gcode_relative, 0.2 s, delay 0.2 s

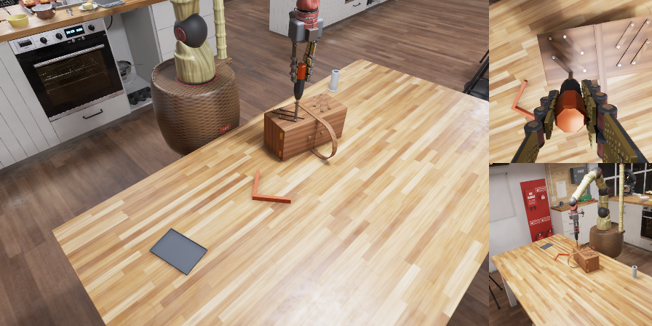R 495 102 1098, -2 0 -100, 35 94 -1, 31. Base. Camera 1090 -684 1587, -55 49 -67, 68 73 -2

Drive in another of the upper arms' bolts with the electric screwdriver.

G91 G1 X0.0 Y0.0 Z0.0 A0.0 B0.0 C0.0 S0.0
